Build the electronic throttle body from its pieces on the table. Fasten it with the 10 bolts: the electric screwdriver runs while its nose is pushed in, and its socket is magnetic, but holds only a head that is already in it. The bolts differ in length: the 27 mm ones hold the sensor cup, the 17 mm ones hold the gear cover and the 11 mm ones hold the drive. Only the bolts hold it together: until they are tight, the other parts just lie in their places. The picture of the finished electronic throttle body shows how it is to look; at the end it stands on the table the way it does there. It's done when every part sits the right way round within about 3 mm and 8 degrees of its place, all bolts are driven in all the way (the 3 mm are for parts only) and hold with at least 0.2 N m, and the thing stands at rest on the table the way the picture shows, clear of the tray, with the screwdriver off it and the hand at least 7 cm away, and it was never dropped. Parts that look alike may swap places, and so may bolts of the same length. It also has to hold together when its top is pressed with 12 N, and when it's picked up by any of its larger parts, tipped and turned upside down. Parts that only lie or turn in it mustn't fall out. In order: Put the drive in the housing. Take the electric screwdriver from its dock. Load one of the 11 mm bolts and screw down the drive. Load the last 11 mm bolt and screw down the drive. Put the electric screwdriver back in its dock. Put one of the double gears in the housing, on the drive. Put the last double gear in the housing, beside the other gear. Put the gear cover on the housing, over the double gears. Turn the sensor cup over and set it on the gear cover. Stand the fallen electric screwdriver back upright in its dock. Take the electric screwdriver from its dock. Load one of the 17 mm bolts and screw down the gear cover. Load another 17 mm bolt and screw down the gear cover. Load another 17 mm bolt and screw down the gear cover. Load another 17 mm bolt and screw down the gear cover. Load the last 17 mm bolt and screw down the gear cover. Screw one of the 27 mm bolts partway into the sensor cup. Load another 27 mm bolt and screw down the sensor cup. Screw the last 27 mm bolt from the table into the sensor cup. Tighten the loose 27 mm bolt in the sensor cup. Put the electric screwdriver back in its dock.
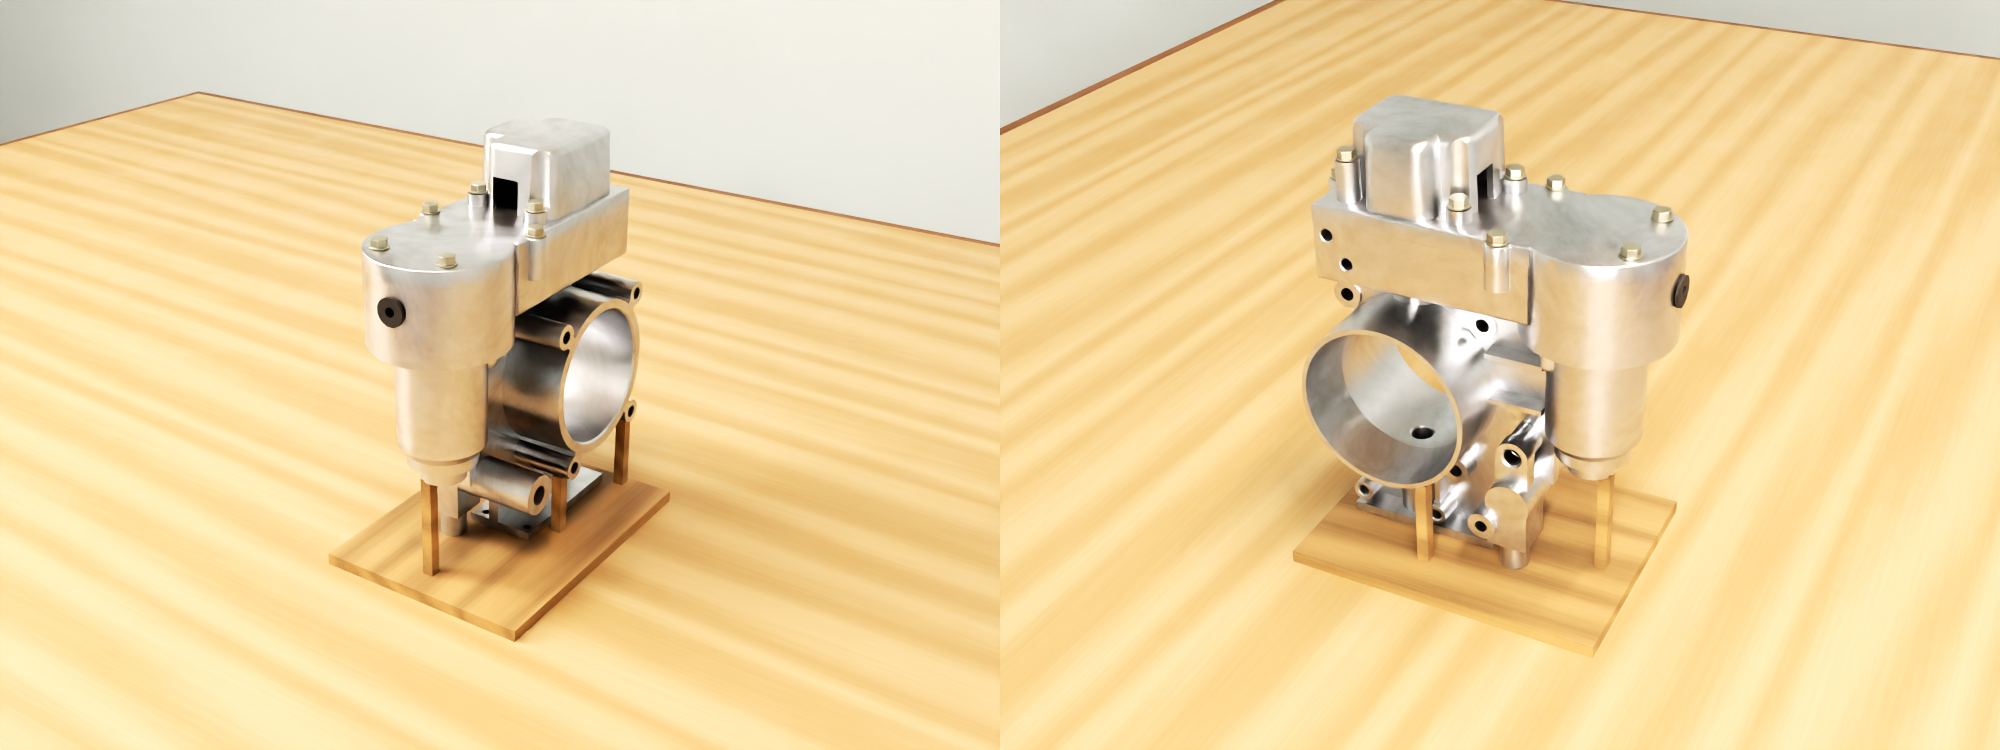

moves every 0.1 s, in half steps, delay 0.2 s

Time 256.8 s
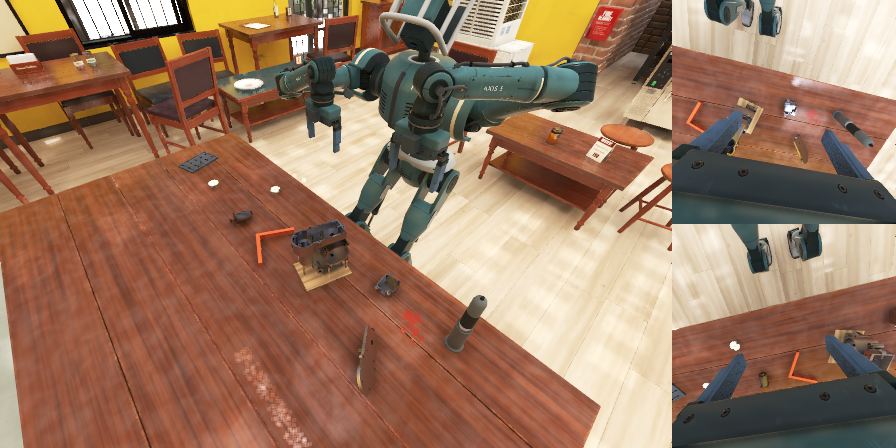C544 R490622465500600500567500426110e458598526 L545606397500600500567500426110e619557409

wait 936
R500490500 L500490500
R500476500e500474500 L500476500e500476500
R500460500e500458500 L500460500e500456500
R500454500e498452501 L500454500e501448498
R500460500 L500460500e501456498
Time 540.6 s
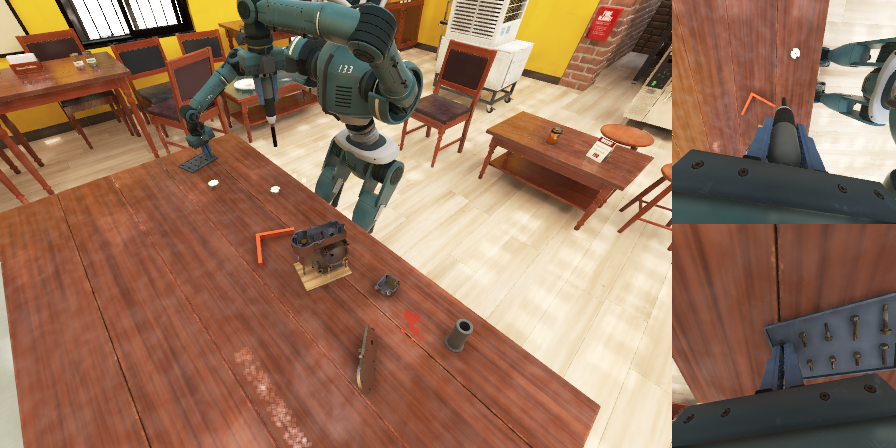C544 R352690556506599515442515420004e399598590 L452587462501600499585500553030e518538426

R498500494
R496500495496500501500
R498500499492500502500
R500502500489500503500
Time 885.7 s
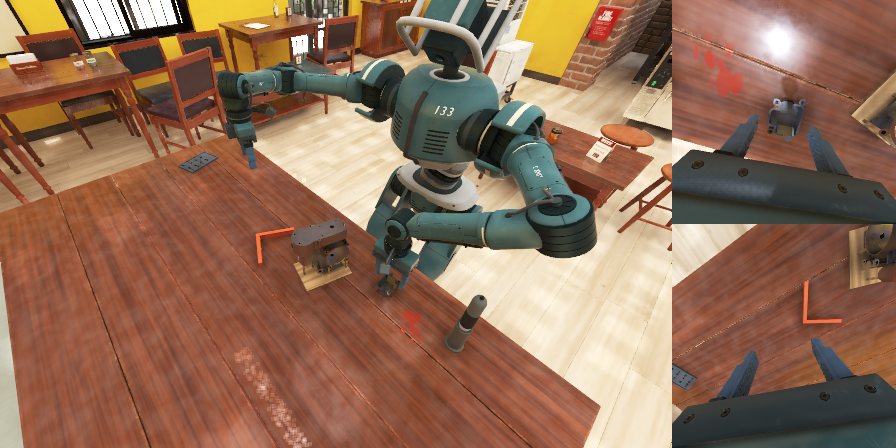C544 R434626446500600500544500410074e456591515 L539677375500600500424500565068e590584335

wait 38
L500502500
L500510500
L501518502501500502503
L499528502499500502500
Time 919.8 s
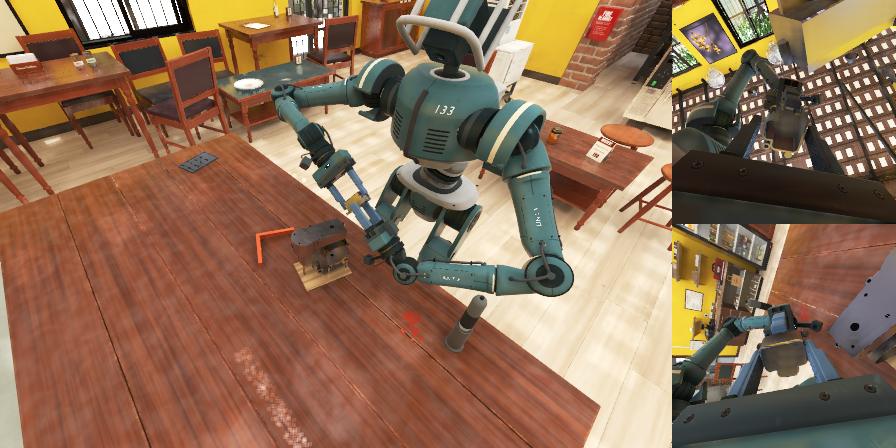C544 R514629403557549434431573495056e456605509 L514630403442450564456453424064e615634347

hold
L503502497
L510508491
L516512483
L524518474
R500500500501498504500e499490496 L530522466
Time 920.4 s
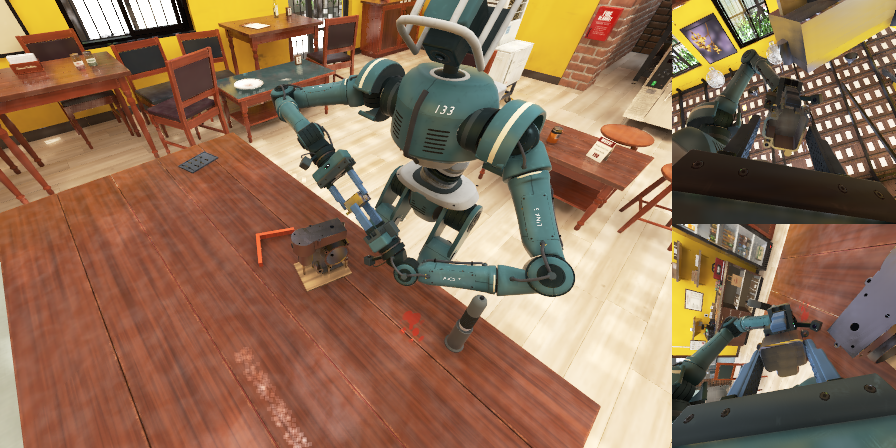C544 R514629403557549434431573495056e456605509 L515631402442450564456453424064e615634347

R497502497503496511500 L539522455
R492504494506494519500 L547518448
R488508493510488528500 L555514440
R483510491515484535500 L562504434
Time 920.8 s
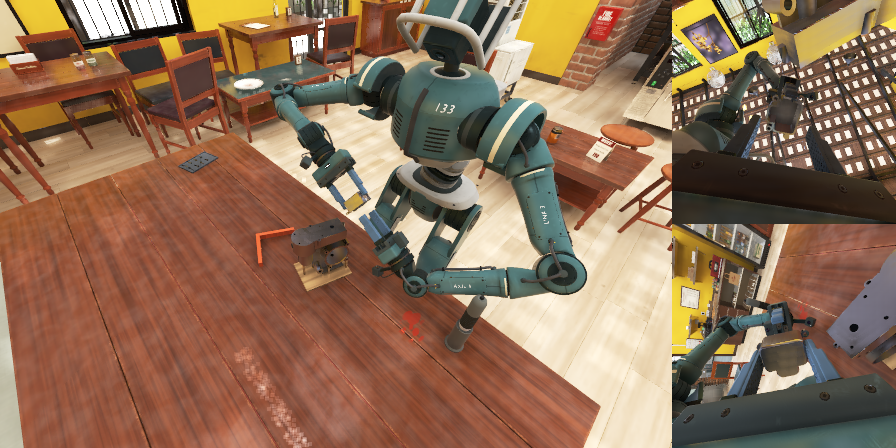C544 R513629403556552435429570495056e455603508 L522635395442450564456453424064e620631347

R478512488519478542500 L566498428
R473514487521474548500 L567494424
R471512488524472551500 L556494421494500493500
R473512487527472548500 L541496427486500489500
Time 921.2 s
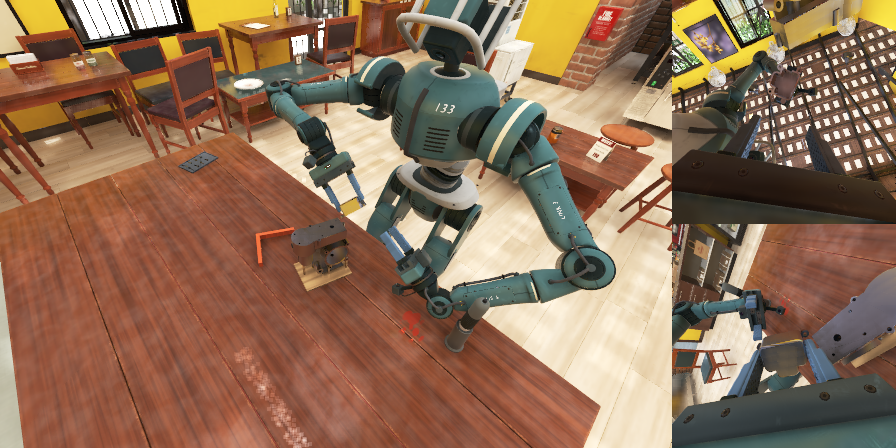C544 R510632401547571448414551492056e454598498 L534636382442450565456453424064e630624345

R472510490528470546500e513446417 L522496435478500482500
R471510492530466543500 L502494445471502473500
R471512492528468540500 L484496453463500465500
R474516491527472534500 L470500457457500461500
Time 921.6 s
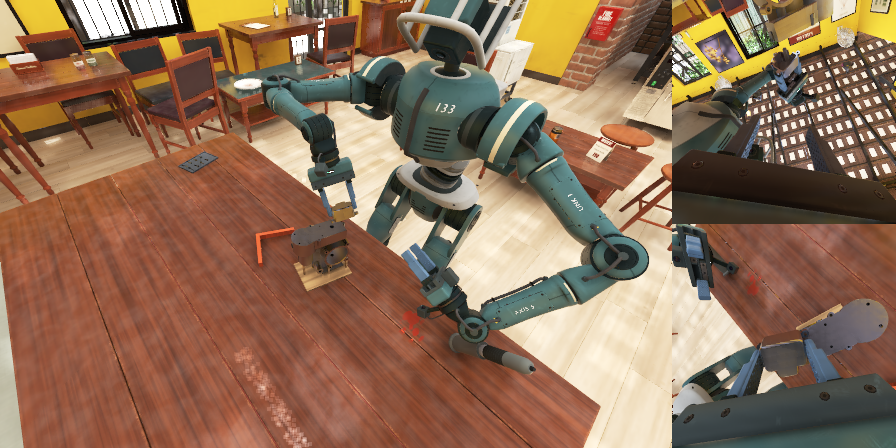C544 R504634398526592472405521478056e455588480 L544635366438461569452449428064e638614344

R479510494522478525500 L465500458452500458500
R484510496518482518500 L465500458452500458500
R491510497510488512500 L472498456452500458500
R495508497504494507500 L482496455452500458500
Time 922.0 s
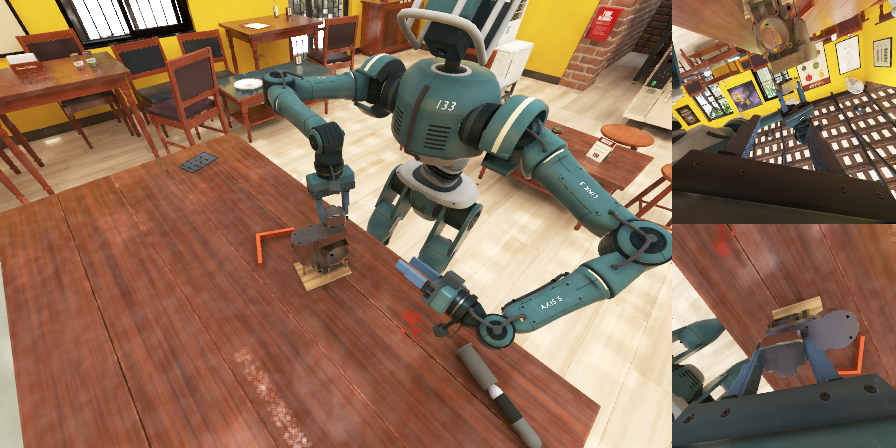C544 R498637397506600495408504461056e460581466 L539635356434502575436445445064e639604342

R498504501 L496494453454498457500
L510492451453498455500
L522488448451500456500
L528486446451500456500
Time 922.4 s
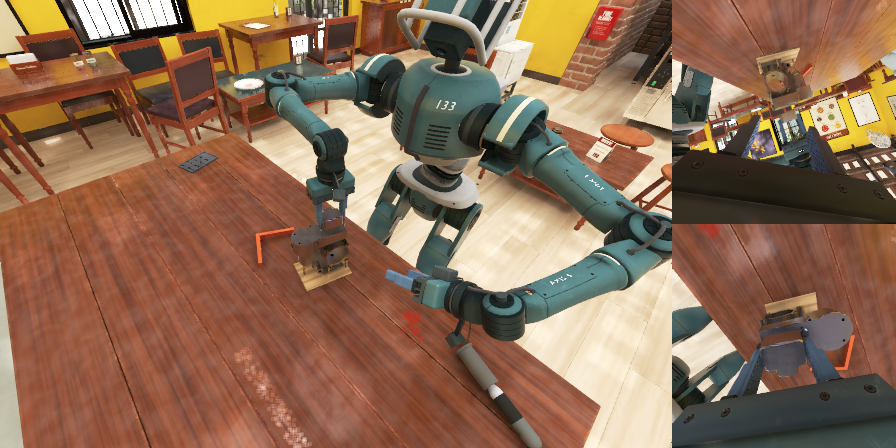C544 R497639396500600500411500455056e461580462 L535634347441547566420452464064e635597339

L533484444451500456500
L535482442451500456500
L533482442452500458500
L530480447454500459500
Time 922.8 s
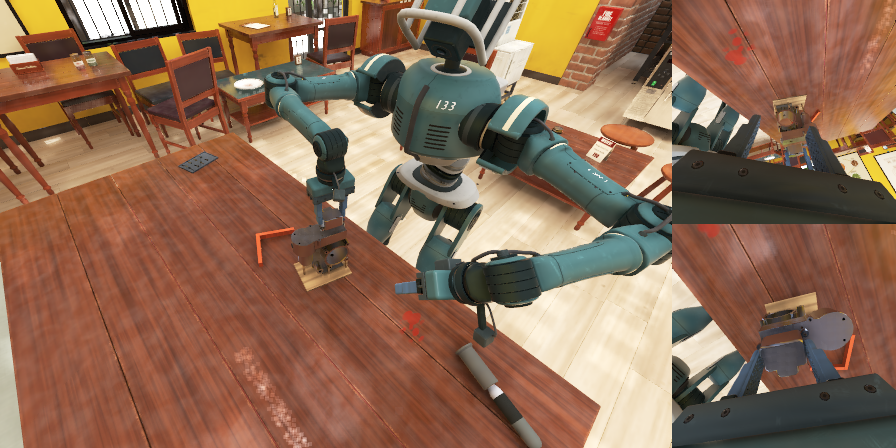C544 R497639396500600500410500455056e461580463 L540631335462583542407469478064e632590337

L524484455462500463500
L518488463470500469500
L511492474479502479500
L506494484486502488500
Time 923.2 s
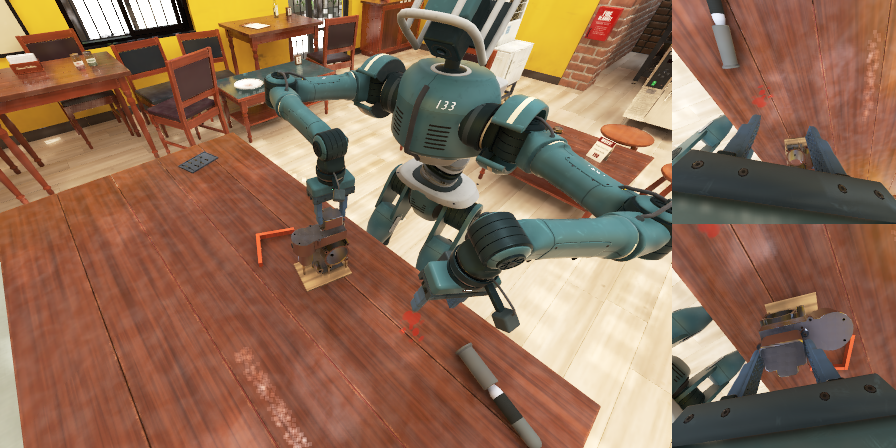C544 R497639396500600500410500455056e461580463 L546626324489599512402491483064e625585335

L502498493492500494500
hold
hold
hold
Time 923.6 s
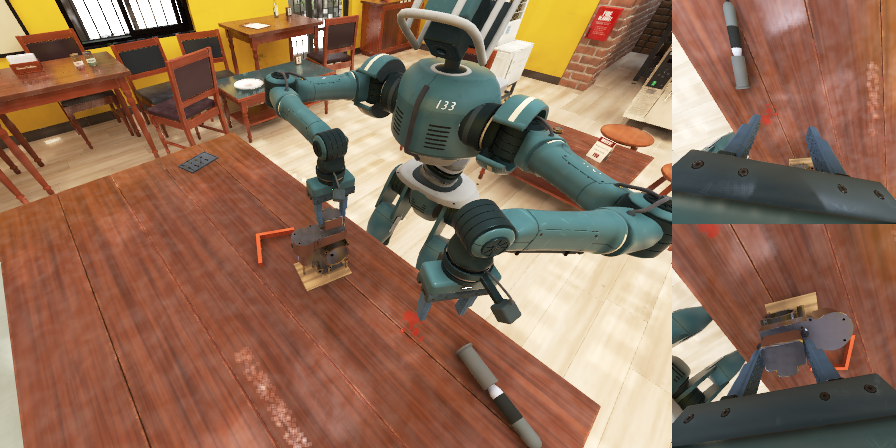C544 R497639396500600500410500455056e461580463 L548625319500600500401500484064e621583335

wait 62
R500502500502500499500
R500508500
R502514499
R502520499
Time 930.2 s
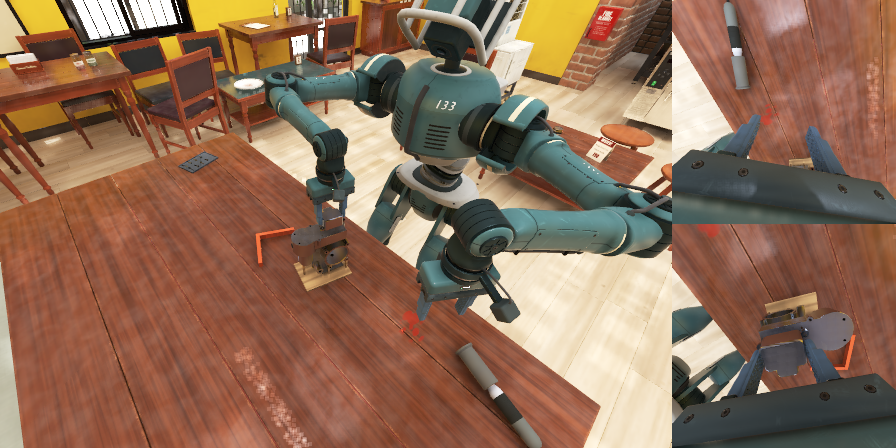C544 R497639396501600501410501455056e461580462 L548625320500600500401500484064e621583335

R501522502502500499500
R501516502
R500510500
R499506498
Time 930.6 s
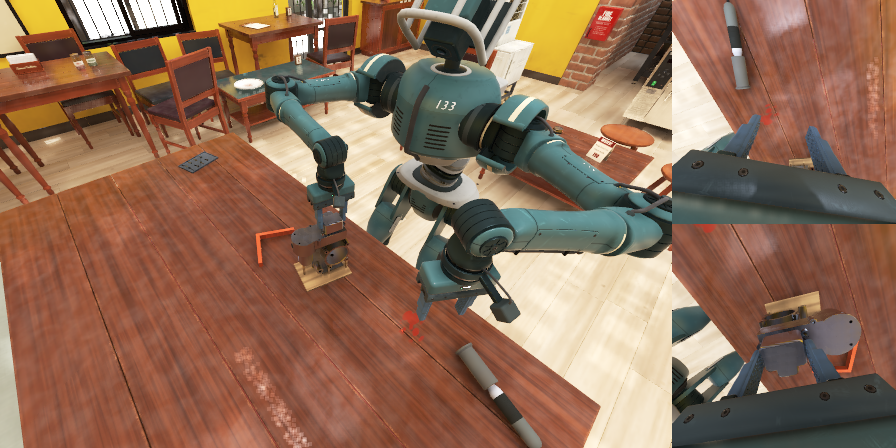C544 R497643397501600502410501455056e461582462 L548625320500600500401500484064e621583335

R500504500
R500502500
hold
hold
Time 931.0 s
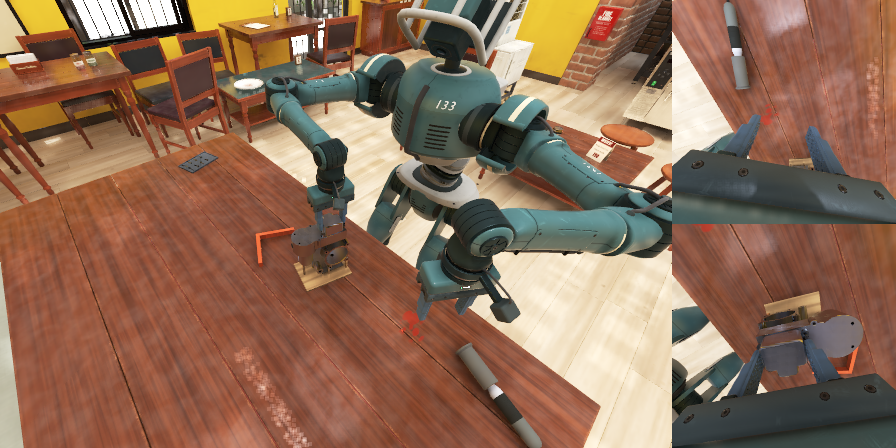C544 R497644396501600501410501456056e461583462 L548625320500600500401500484064e621583335

hold
hold
hold
hold
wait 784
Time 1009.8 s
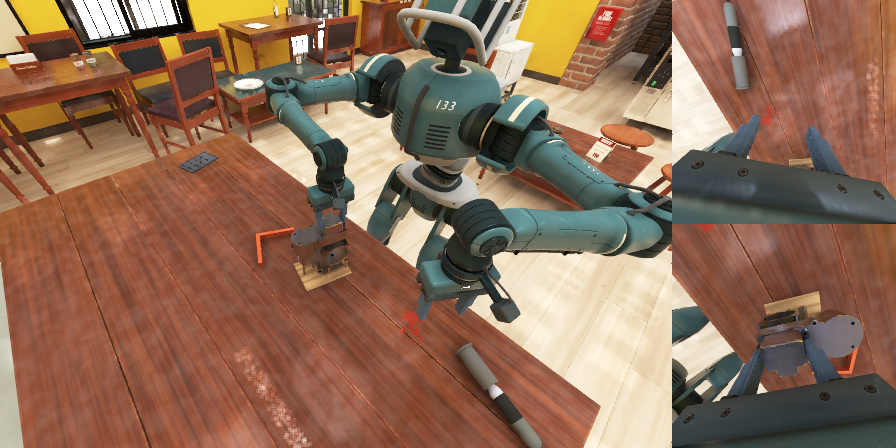C544 R497644396501600501410501455056e461583462 L548625320500600500401500484064e621583335

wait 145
R500502500
R500502500500502500514
R500502500500502500511
R500500500500500500500
hold
hold
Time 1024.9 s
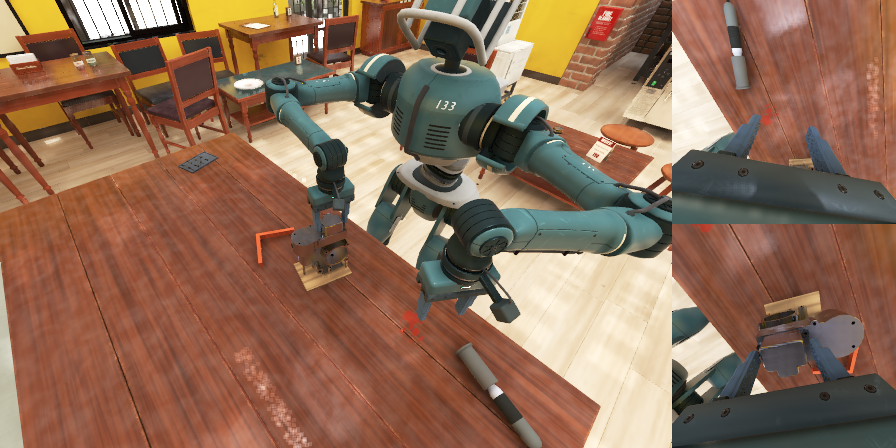C544 R497645396501600501410501456067e461583462 L548625320500600500401500484064e621583335

R500498500
R500496500
R500488500
R500480500500500500504
R502468499
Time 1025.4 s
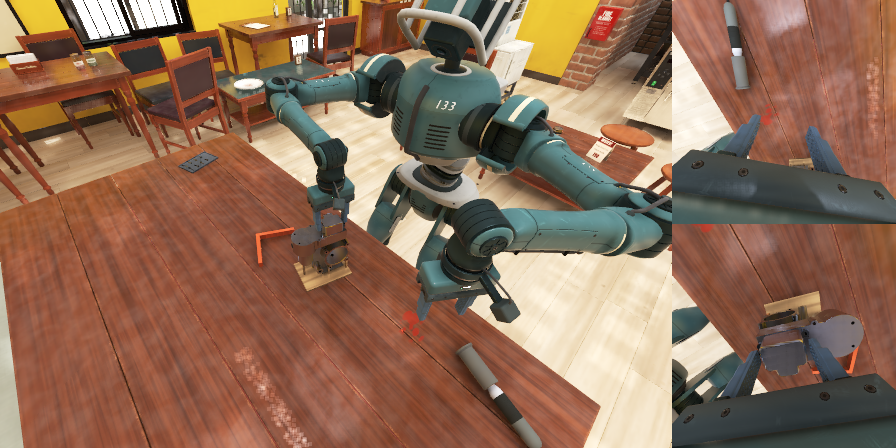C544 R497644396501600501410501456067e461583462 L548625320500600500401500484064e621583335

R501458498500500500496
R505448488
R508444479500500500494
R514452469500502500500
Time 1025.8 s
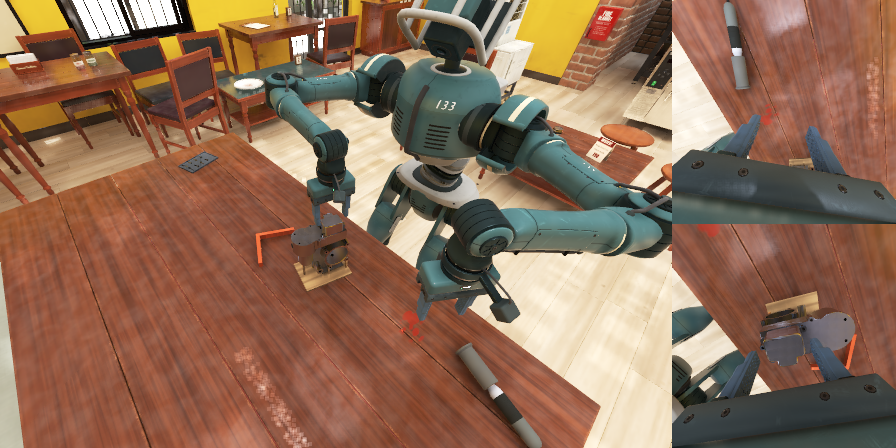C544 R497638396501600501410501456067e462580462 L548625320500600500401500484064e621583334

R518468461500502500495
R522490456
R522510456498502501500
R518526461
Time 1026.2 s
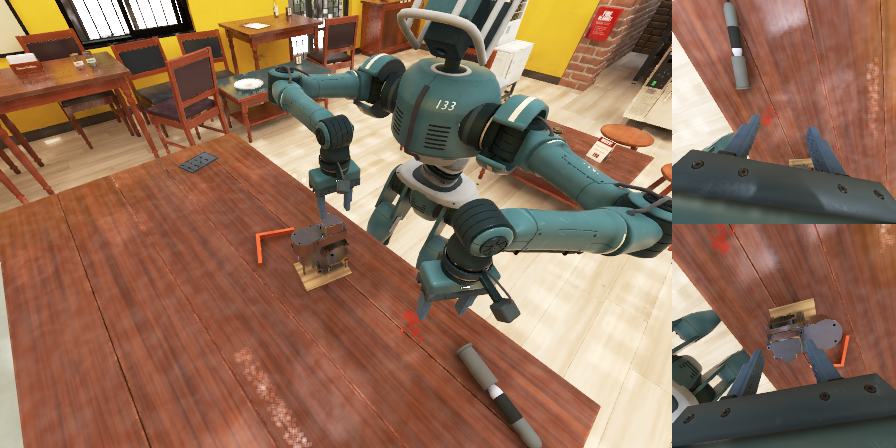C544 R500628390501600501410501457056e465575456 L548625320500600500401500484064e621583334

R514532471
R509530481
R505522490
R501512496
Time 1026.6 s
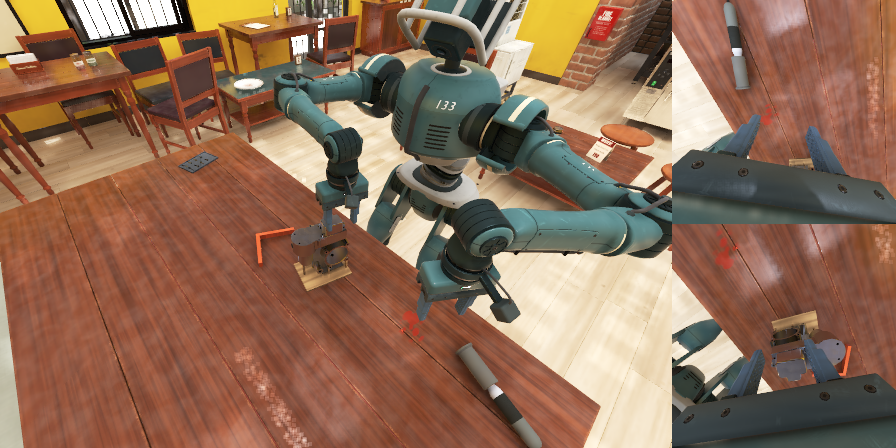C544 R504632382500600501409501458056e470577449 L548625320500600500401500484064e621583335

hold
R500500500500502500500
hold
hold
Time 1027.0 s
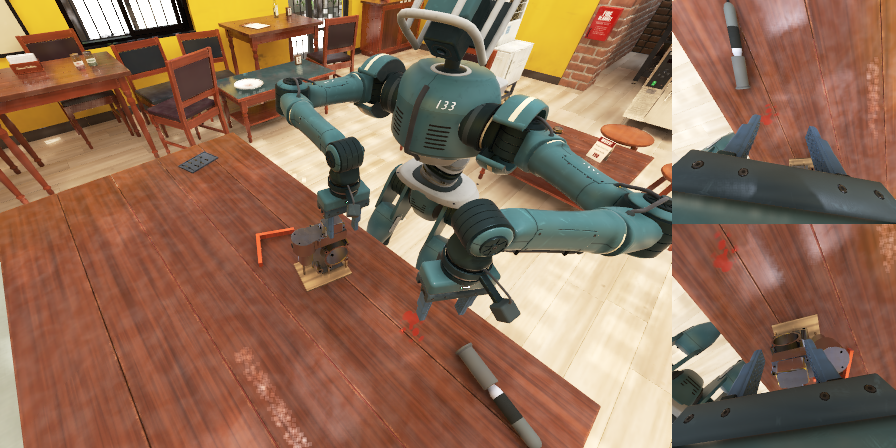C544 R504635380500600500409501458056e471579447 L548625320500600500401500484064e621583335

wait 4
B500501500
B500504500
B499507500
B499510500
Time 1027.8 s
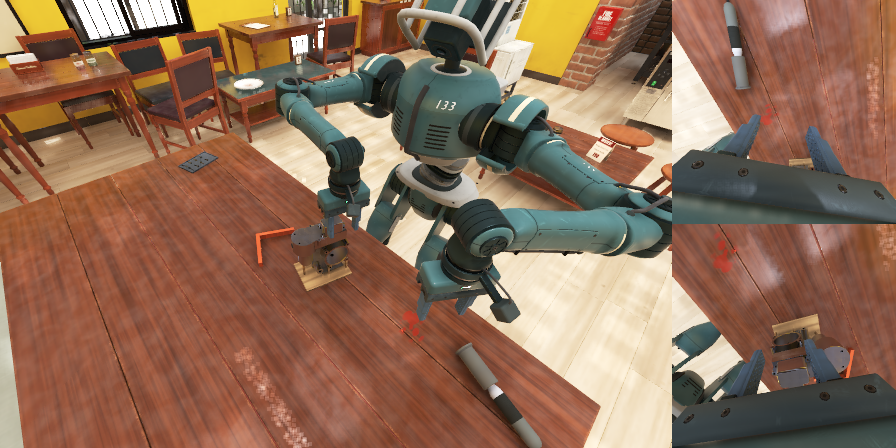C544 R505635380500600500409501458056e471579447 L548625320500600500401500484064e621583334

B499512500
B499515500
B498517500
B498520500
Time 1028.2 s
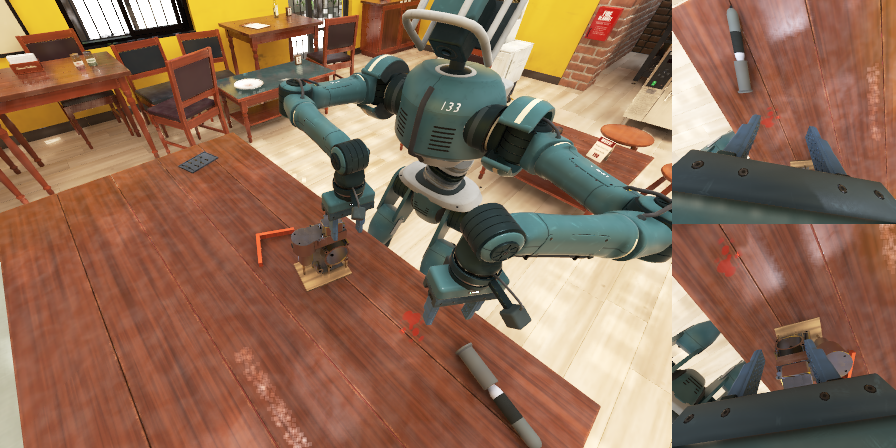C544 R507635378500600500409501458056e474579445 L551625317500600500401500484064e624583332

B498523500
B498525500
B497527500
B497529500
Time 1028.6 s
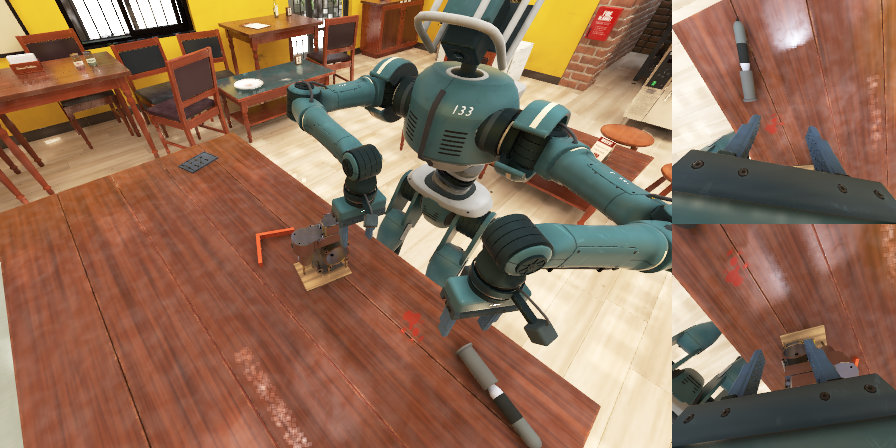C544 R514635372501600500409501458056e480579439 L557625311500600500401500484064e630583326

B497532500
B497533500
B496535501
B496536501
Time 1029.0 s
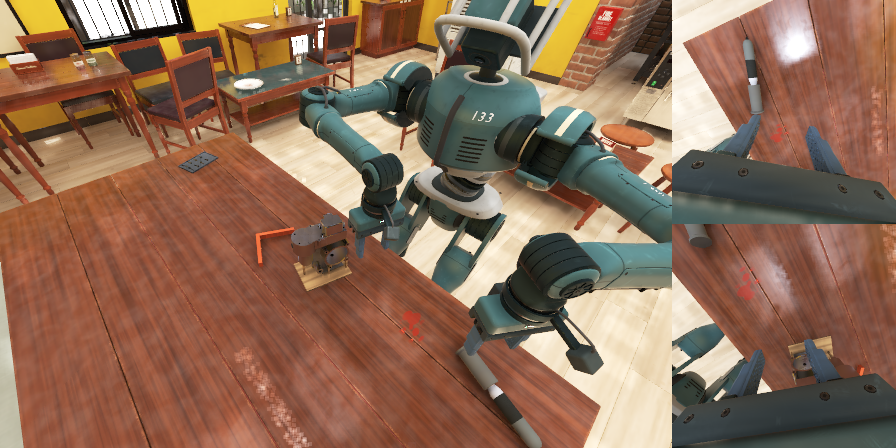C544 R523635364500600500409501458056e489579431 L566625303500600500401500484064e639583318

B496537500
B497538500
B497539500
B496540500
